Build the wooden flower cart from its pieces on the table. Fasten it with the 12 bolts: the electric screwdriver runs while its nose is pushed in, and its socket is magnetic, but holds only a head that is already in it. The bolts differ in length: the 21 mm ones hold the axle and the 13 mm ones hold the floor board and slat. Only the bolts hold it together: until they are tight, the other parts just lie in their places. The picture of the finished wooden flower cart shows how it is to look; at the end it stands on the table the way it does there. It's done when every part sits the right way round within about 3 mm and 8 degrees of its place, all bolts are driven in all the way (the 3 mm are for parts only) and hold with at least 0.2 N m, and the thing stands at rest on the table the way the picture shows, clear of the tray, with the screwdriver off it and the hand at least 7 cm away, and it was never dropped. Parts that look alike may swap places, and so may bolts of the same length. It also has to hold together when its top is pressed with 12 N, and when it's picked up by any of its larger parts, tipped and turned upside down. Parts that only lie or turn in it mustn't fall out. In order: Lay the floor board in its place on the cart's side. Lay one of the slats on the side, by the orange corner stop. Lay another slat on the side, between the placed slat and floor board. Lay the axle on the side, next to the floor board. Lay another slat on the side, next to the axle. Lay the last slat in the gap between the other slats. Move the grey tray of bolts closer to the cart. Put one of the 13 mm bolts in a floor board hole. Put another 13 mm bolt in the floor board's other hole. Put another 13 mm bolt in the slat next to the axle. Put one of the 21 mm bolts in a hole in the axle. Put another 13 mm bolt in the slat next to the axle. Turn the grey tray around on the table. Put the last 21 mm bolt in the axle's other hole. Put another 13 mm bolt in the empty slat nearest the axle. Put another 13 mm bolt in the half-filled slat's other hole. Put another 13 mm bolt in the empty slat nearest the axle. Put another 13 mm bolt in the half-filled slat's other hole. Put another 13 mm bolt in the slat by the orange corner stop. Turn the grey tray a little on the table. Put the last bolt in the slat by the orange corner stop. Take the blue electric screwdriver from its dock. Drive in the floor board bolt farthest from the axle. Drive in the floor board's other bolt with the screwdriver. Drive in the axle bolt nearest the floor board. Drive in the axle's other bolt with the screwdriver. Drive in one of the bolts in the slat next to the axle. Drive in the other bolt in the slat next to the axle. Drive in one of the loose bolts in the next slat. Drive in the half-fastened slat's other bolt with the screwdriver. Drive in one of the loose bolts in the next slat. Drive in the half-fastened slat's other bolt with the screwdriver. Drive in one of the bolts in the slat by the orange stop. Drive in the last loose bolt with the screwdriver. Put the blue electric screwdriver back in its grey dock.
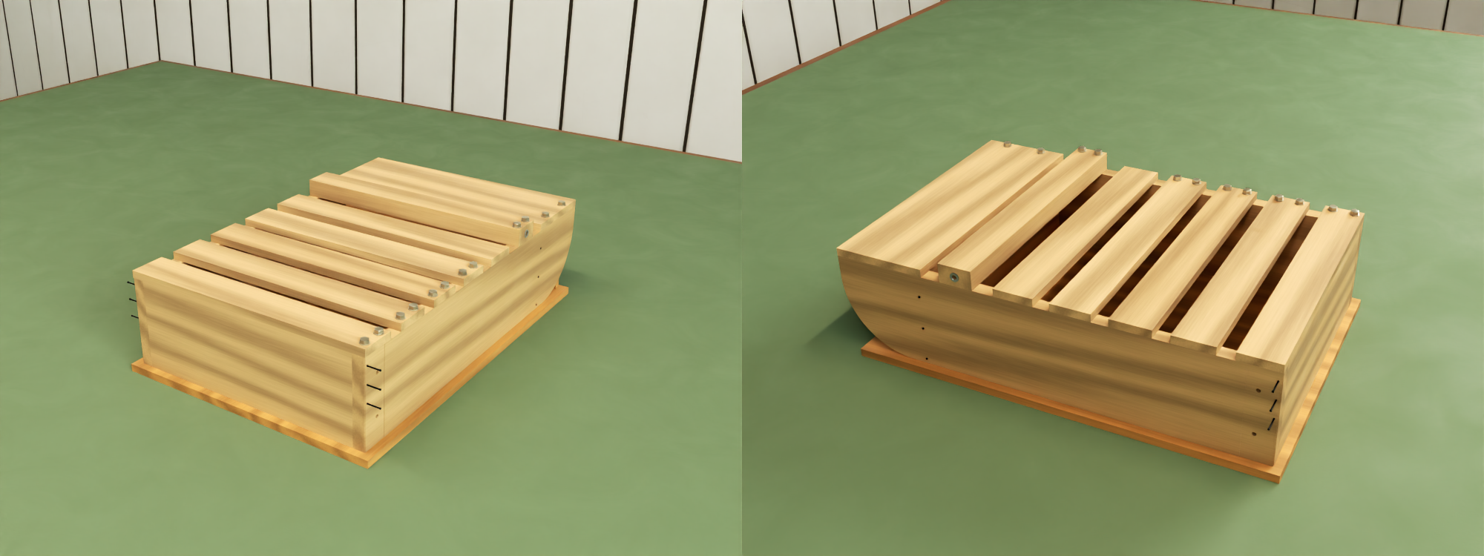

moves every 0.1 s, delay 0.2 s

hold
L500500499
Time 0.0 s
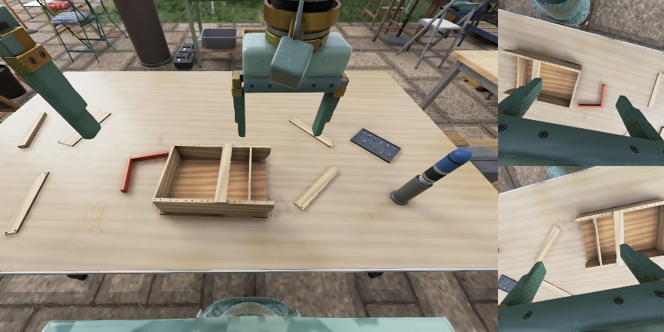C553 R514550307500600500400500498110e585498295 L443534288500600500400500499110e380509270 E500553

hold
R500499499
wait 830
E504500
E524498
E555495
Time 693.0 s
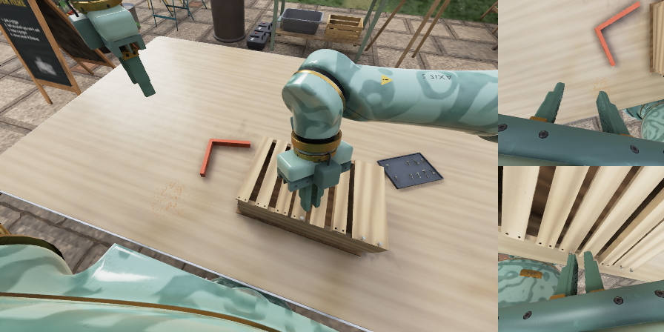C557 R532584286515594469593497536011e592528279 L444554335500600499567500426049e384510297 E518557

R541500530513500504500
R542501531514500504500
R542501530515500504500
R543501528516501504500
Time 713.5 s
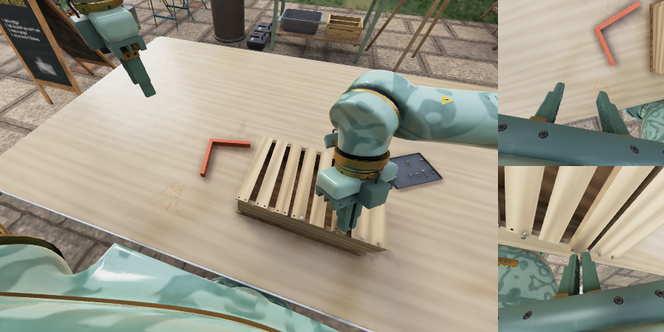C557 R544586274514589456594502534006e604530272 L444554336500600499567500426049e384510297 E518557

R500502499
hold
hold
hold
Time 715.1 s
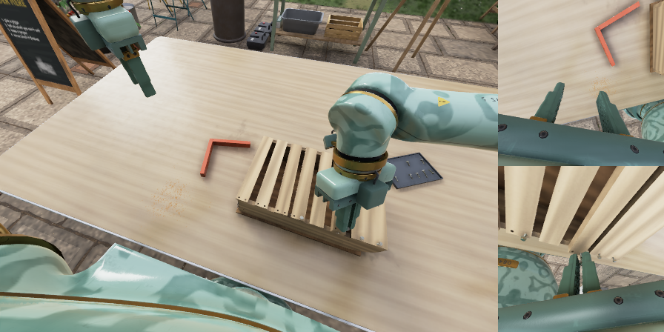C557 R544587274514589456594502534006e604530272 L444554336500600499567500426049e384510297 E518557

hold
hold
hold
hold
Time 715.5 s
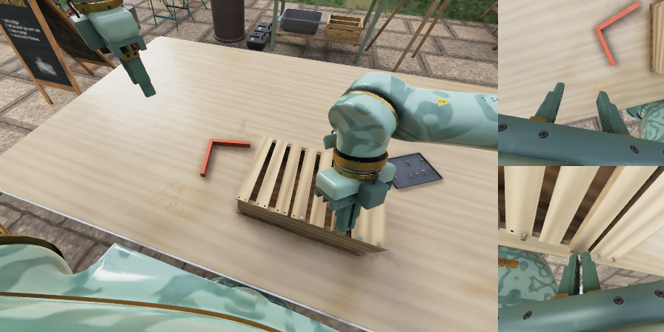C557 R544587274514589456594502534006e604530272 L444554336500600499567500426049e384510297 E518557

hold
hold
hold
hold
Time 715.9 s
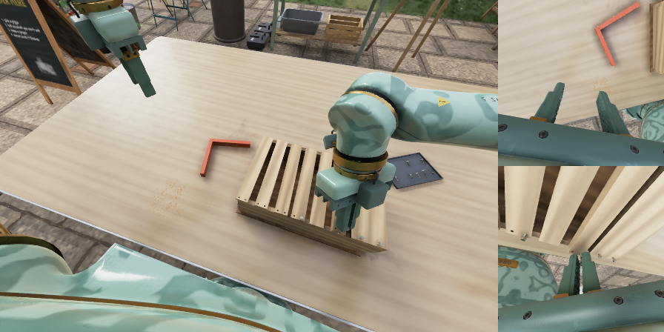C557 R544587274514589456594502534006e604530272 L444554336500600499567500426049e384510297 E518557

hold
hold
hold
hold
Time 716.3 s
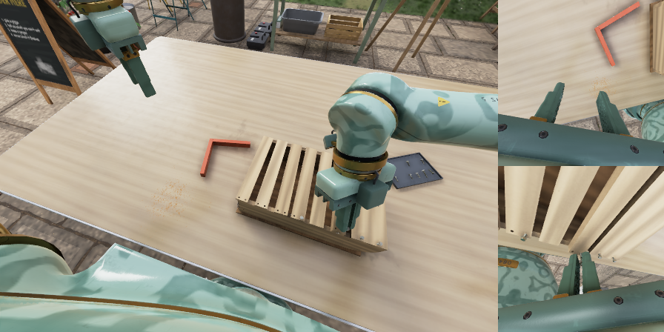C557 R544587274514589456594502534006e604530272 L444554336500600499567500426049e384510297 E518557

hold
hold
hold
hold
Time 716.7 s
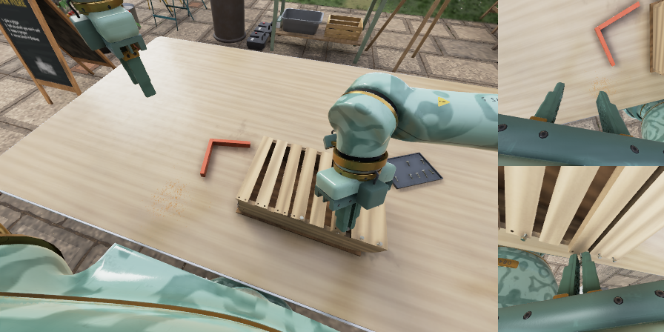C557 R544587274514589456594502534006e604530272 L444554336500600499567500426049e384510297 E518557

hold
hold
hold
hold
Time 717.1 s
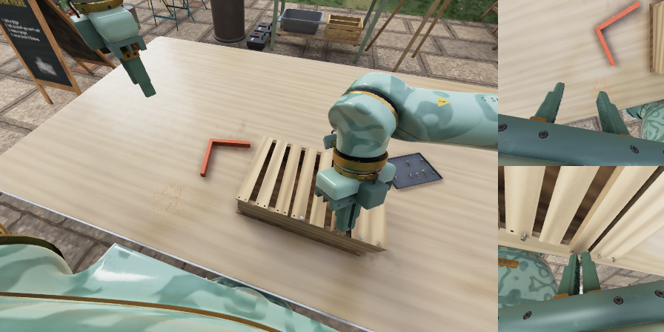C557 R544587274514589456594502534006e604530272 L444554336500600499567500426049e384510297 E518557

hold
hold
hold
hold
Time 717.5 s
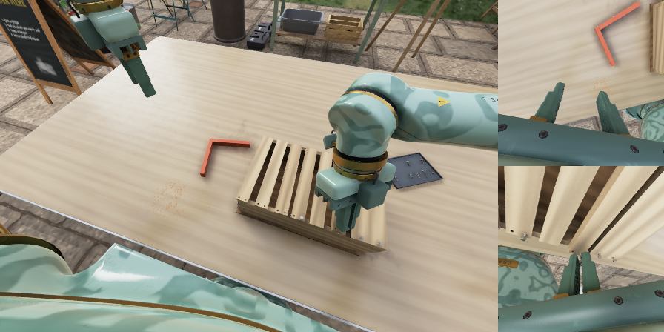C557 R544587274514589456594502534006e604530272 L444554336500600499567500426049e384510297 E518557

hold
hold
hold
hold
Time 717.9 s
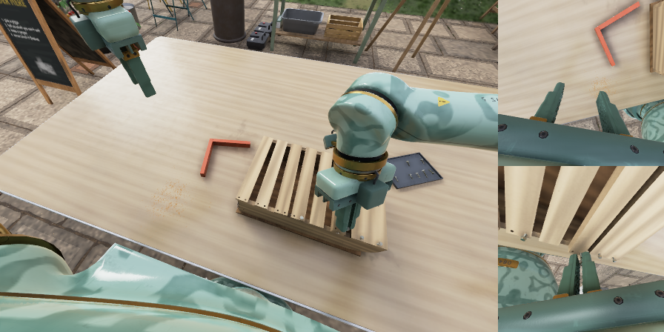C557 R544587274514589456594502534006e604530272 L444554336500600499567500426049e384510297 E518557

hold
hold
hold
hold
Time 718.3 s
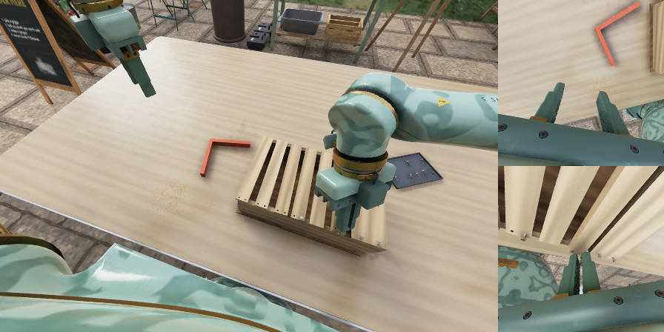C557 R544587274514589456594502534006e604530272 L444554336500600499567500426049e384510297 E518557

hold
hold
hold
hold
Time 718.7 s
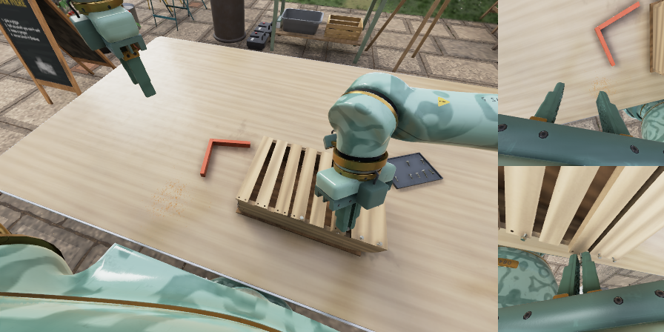C557 R544587274514589456594502534006e604530272 L444554336500600499567500426049e384510297 E518557

hold
hold
hold
hold
